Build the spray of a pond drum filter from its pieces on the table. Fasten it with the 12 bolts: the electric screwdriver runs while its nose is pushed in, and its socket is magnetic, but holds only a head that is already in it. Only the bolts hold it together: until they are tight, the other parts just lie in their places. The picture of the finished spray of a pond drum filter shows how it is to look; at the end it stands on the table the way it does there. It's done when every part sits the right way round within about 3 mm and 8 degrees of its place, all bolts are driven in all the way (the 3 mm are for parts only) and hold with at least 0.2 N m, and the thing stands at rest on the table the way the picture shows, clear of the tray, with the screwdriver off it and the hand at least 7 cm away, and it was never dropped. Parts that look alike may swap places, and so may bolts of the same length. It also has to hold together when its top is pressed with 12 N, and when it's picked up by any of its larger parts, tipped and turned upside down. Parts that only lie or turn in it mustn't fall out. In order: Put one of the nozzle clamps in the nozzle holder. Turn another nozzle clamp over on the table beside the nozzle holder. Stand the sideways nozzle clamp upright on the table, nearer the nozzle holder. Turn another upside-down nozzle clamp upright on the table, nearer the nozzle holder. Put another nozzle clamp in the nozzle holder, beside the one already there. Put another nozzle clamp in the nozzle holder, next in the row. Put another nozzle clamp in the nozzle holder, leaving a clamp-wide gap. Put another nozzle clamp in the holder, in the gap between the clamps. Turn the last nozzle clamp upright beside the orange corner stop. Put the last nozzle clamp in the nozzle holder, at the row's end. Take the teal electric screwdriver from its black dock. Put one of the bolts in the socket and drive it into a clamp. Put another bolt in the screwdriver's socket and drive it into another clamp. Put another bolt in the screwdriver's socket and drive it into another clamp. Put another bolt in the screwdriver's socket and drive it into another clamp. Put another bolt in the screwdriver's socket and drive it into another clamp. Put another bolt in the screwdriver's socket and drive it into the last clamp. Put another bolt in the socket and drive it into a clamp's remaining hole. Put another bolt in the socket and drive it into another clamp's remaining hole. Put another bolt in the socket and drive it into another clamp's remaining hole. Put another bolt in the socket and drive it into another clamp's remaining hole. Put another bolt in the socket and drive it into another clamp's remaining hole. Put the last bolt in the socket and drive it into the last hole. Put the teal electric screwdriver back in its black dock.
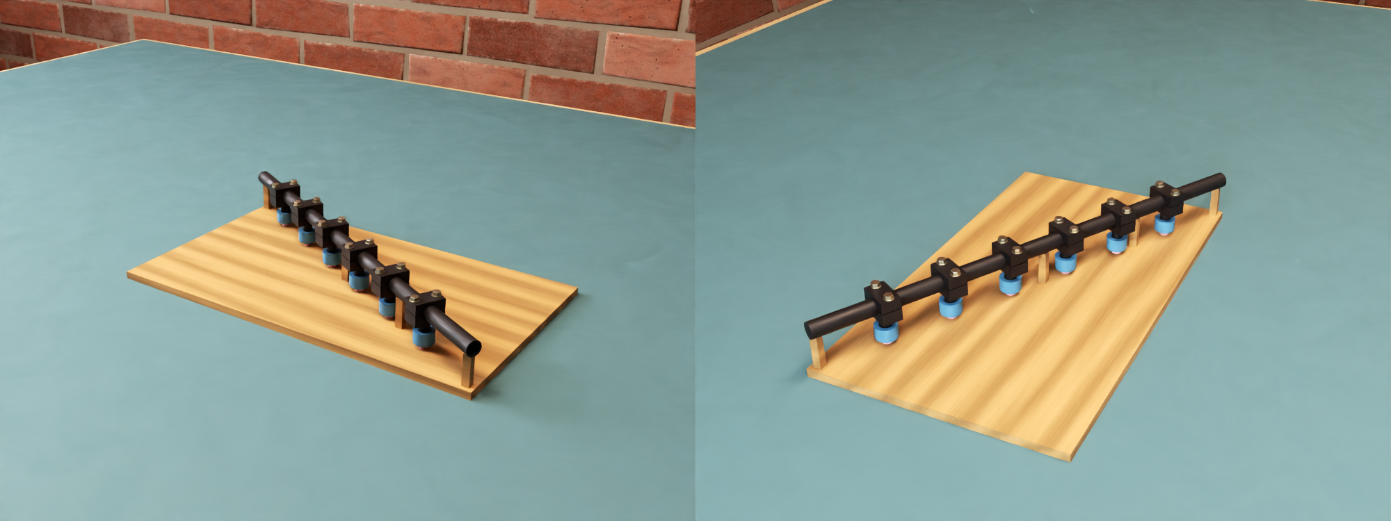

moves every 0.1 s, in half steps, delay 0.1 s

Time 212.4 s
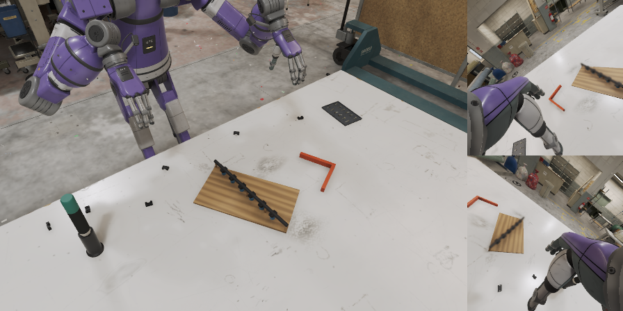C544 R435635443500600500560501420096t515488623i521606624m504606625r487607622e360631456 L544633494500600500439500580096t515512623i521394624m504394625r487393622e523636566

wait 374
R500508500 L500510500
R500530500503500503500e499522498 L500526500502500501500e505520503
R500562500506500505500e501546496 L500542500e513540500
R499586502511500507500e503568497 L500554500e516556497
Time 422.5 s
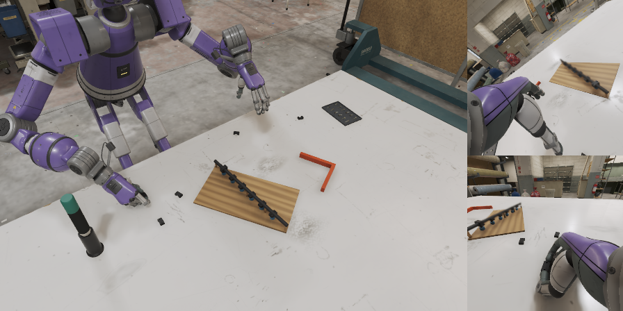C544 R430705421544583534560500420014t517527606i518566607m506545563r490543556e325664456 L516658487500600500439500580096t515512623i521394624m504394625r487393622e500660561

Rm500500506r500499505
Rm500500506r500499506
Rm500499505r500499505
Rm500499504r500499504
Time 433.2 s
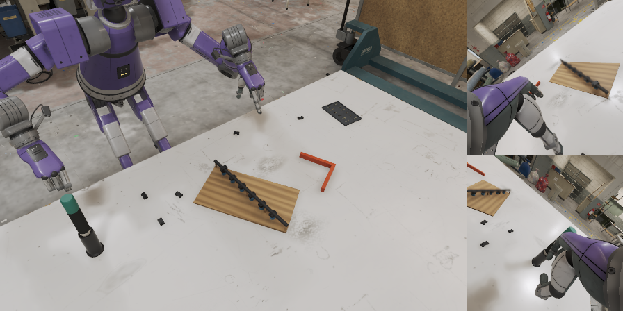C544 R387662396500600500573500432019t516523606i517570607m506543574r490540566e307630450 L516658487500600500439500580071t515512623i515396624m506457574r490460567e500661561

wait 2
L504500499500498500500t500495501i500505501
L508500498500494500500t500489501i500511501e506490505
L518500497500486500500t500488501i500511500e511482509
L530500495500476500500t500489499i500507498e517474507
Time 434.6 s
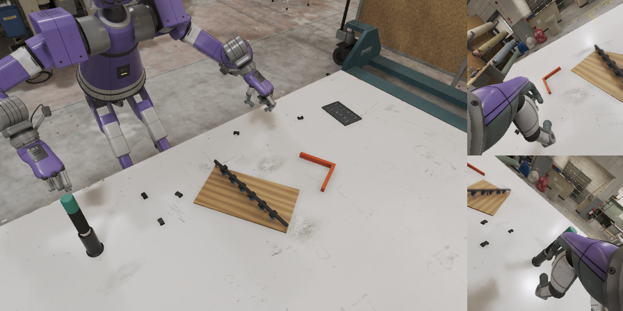C544 R387662396500600500573501432019t516523606i517570607m506543574r490540566e307630449 L524667489500600500411500546023t516479607i516426608m506457574r490460566e501659564

L451582538500480500500t502482493i503516493m500500497r500500497
L449584539500478500500t500511504i498489506m500500502r500500502
L451580538500478500500m500500502
L456572534502482499500m500500502
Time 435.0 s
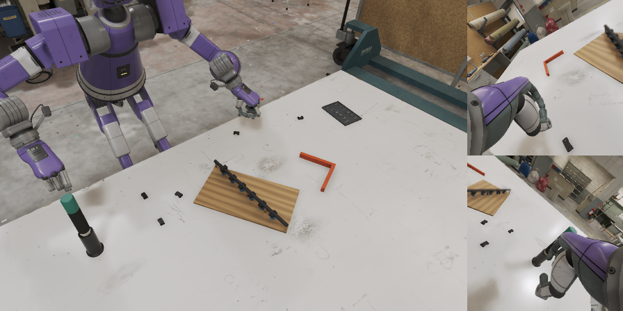C544 R387662396500600500573500432019t516523606i517570607m506543574r490540566e307630449 L514684497501600499405501531000t518461601i519443602m506457571r490460563e492667574

L465560528502486499500i499496501m500500502
L475542520500490500500
L486522510501494502500
L495508504
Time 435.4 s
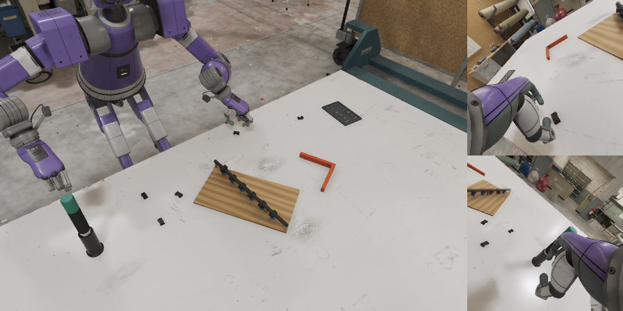C544 R387662396500600500573501432019t516523606i517570607m506543574r490540566e307630449 L507697503501600499402501520018t517476606i517430608m506457574r490460566e485672581

hold
hold
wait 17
L500502500
L499508496
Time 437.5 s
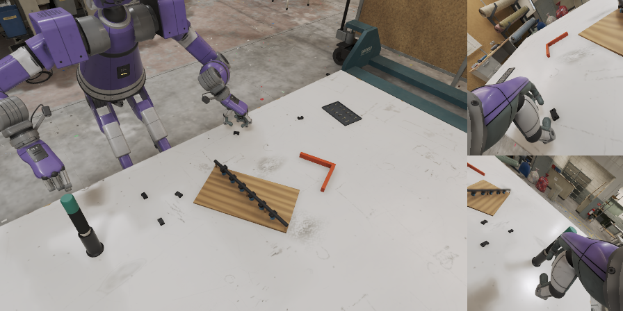C544 R387662396500600500573501432019t516523606i517570607m506543574r490540566e307630449 L506698504500600500402500519018t517476606i517430608m506457574r490460566e484673581

L498518494e499500498
L498526492499498498500
L498530492
L496526495
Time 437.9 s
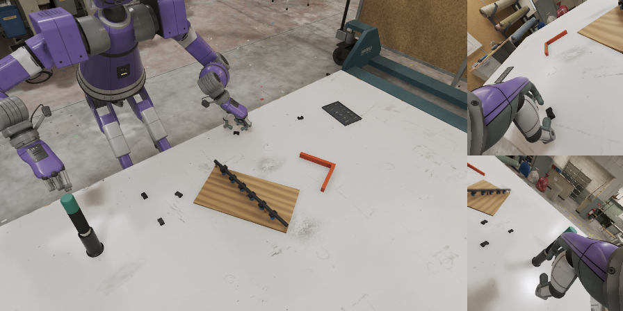C544 R387662396500600500573501432019t516523606i517570607m506543574r490540566e307630449 L506702503501600500402501518018t517476606i517430608m506457574r490460566e484673581

L499518498
L500510500
hold
hold
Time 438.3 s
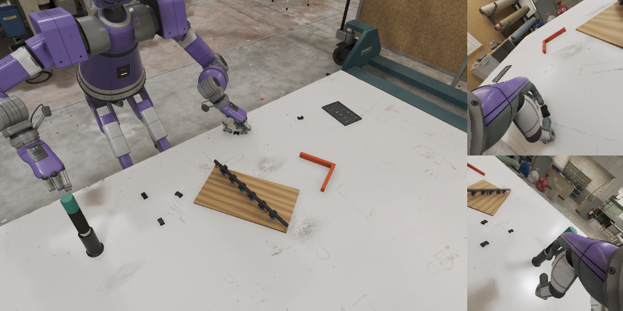C544 R387662396500600500573501432019t516523606i517570607m506543574r490540566e307630449 L505705502501600500402501518018t517476606i517430608m506457574r490460566e482674581

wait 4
L500502500
L500504500
L500504500
hold
L500502500
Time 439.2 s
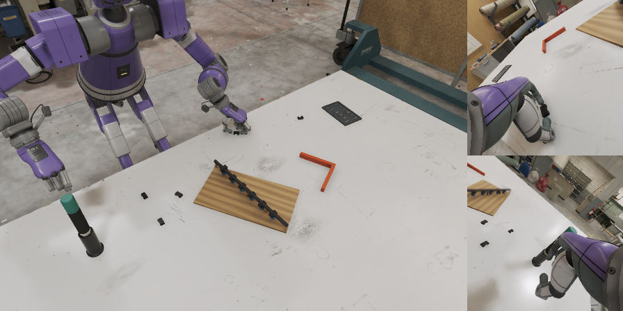C544 R387662396500600500573501432019t516523606i517570607m506543574r490540566e307630449 L505706502501600500402501518018t517476606i517430607m506457574r490460566e482674581

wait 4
L500502500e471522494
Lt500499500
Lt500497500i501502500m500500499
Lt500495499i501505499m500500497r500500497
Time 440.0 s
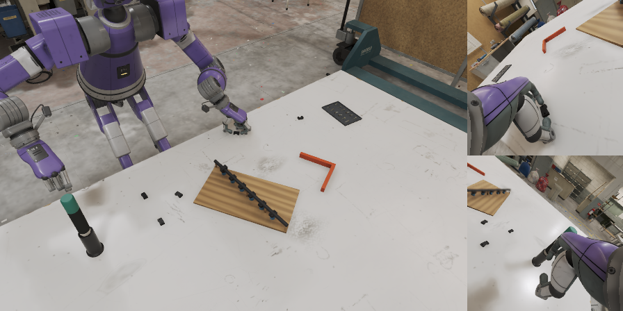C544 R387662396500600500573501432019t516523606i517570607m506543574r490540566e307630449 L505706502501600500402501518018t517476606i517430607m506457574r490460566e478677580

R500500500 Lt500494498i501506498
Lt500495499i500505499m500500497r500500497
Lt500496499i500504499m500500497r500500497
Lm500500497
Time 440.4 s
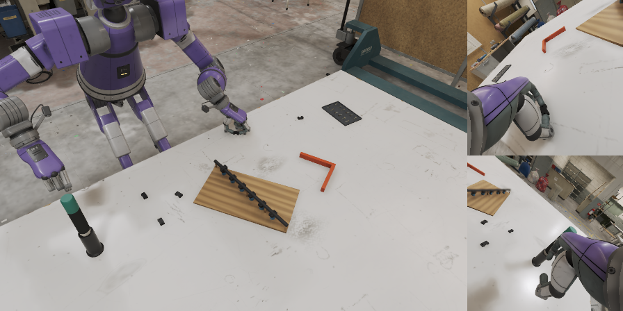C544 R387662396500600500573501432019t516523606i517570607m506543574r490540566e307630450 L505706502501600500402501518010t517471605i518435606m506457571r490460563e478677580

Lt501497499i501504499m500500497r500500497
Lt501496499i501505499m500500497r500499497
Lt501495499m500500497
Lt500495499i500506499m500500497r500499498
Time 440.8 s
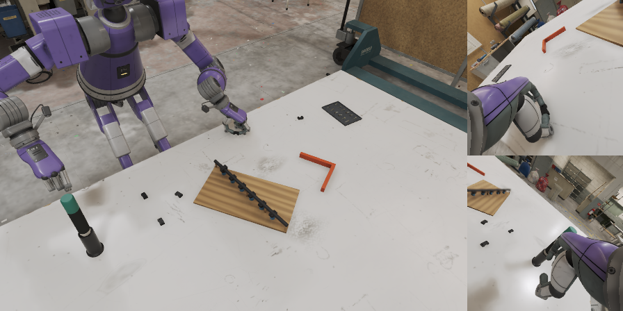C544 R387662396500600500573501432019t516523606i517570607m506543574r490540566e307630450 L505706502501600500402501518009t518470605i518435606m506457567r490460559e478677580

Lm500500497r500499498
Lt500494498i501506498m500499498
Lr500499499
Lm500499499r500498499
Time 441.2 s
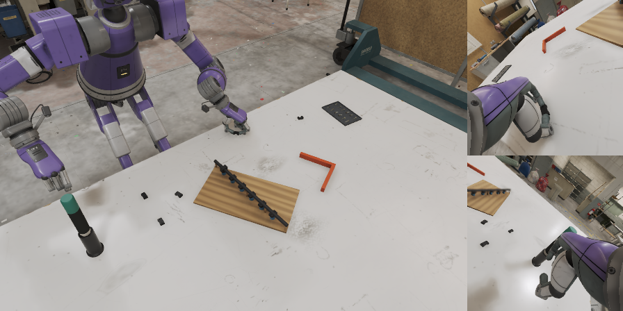C544 R387662396500600500573501432019t516523606i517570607m506543574r490540566e307630450 L505706502501600500402501518009t517470606i518436607m506456563r490458556e478677580

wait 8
L500498500
L500492500
L499480496500502500500
L496468489500506500500
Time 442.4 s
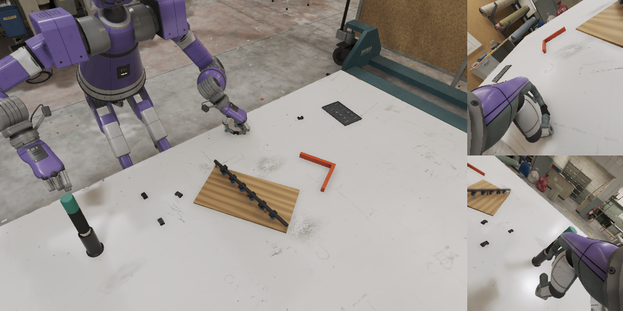C544 R387662396500600500573501432019t516523606i517570607m506543574r490540566e307630450 L505705502501600500402501518009t517470606i518436607m506455563r490456555e479677580

L491460478500514500500
L485458465501522502500
L482456453500530500500
L477456446500536500500
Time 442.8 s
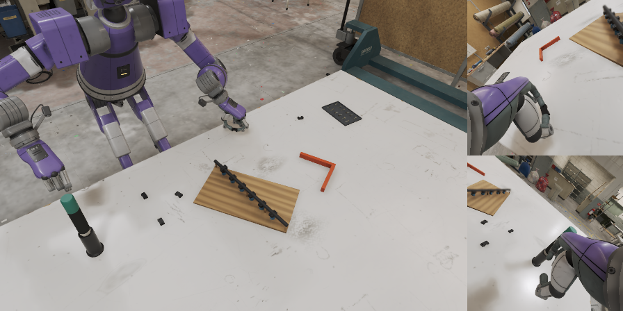C544 R387662396500600500573501432019t516523606i517570607m506543574r490540566e307630449 L503698498501600500404501528009t517470606i518436607m506455563r490456555e481676575

L476454442500538500500
L476454441500538500500
L476456442501538502500
L476456441499538502500e524482449
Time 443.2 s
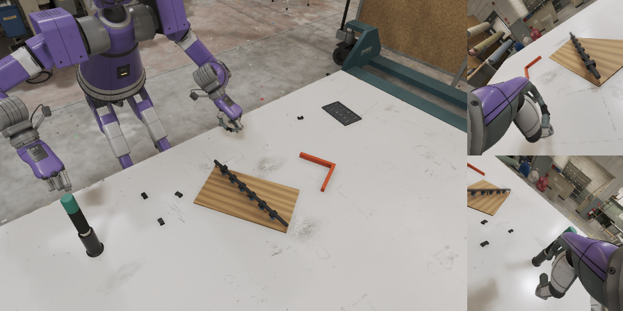C544 R387662396499600500573501432019t516523606i517570607m506543574r490540566e307630449 L499688486501600500414501552009t517470606i518436607m506455563r490456555e486674565

L476456441498538501500
L475454439498538501500
L476456441500538500500
L478458442500540500500
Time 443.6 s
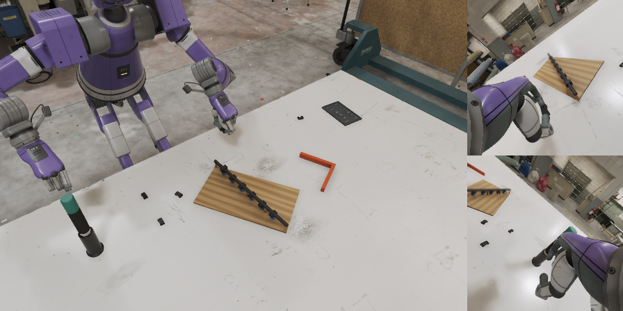C544 R387662396499600500573501432019t516523606i517570607m506543574r490540566e307630449 L493679473501600500432500573009t517470606i518436607m506455563r490456555e490671554

L484468448498538501500
L490478453499538502500i501506497
L498494461501538502500
L507508467500538500500
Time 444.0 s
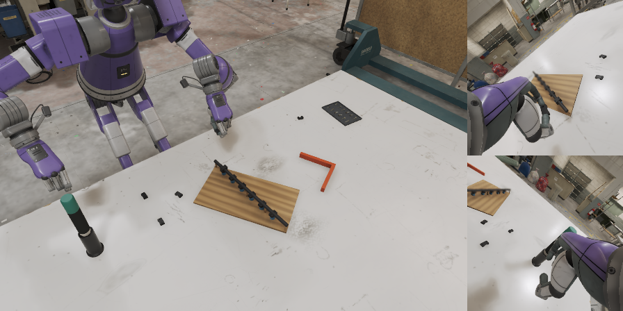C544 R387662396499600500573501432019t516523606i517570607m506543574r490540566e307630449 L489672462500600500455500590009t517470606i518436607m506455563r490456555e493666544

L513518473498538501500
L514522477498538501500
L516522476498536501500
L513524473498538501500t500495498
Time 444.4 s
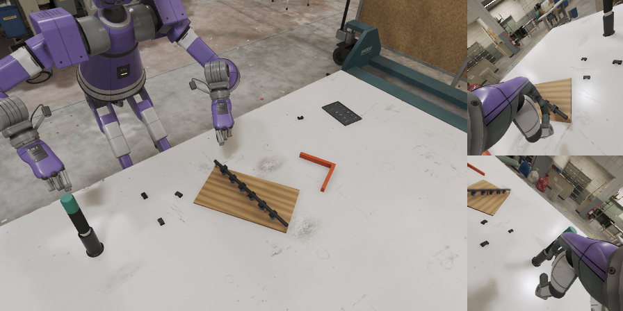C544 R387662396500600500573501432019t516523606i517570607m506543574r490540566e307630450 L491675456500600500483500598009t517470606i518436607m506455563r490456555e495664543

L513522473498538501500
L513522473500536500500
L515522473500538500500
L515522474498538501500
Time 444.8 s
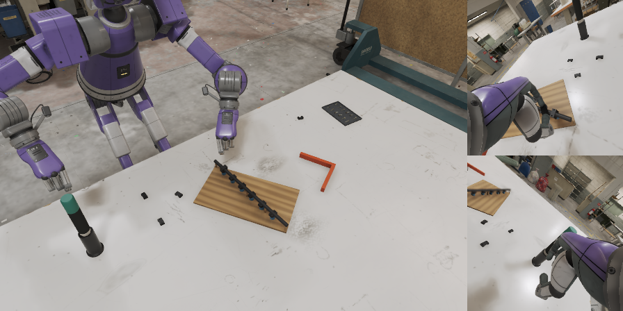C544 R387662396500600500573501432019t516523606i517570607m506543574r490540566e307630450 L494680450500600500510500599009t517470606i518436607m506455563r490456555e496662541

L515522474498538501500
L513522475500538500500
L511522476499538498500
L511522476499536498500
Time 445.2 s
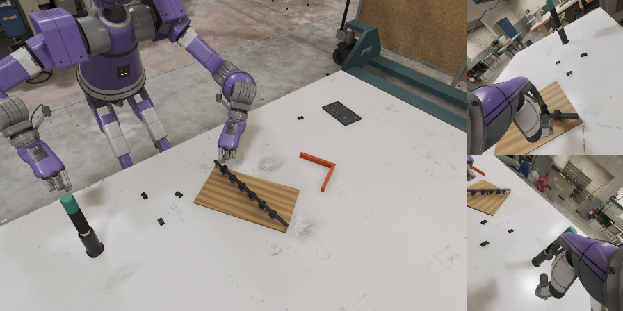C544 R387662396499600500573501432019t516523606i517570607m506543574r490540566e307630449 L497685444500600500538500592009t517470606i518436607m506455563r490456555e496658534

L513520475500536500500
L513520475500538500500
L513522475500536500500
L513520475499534498500
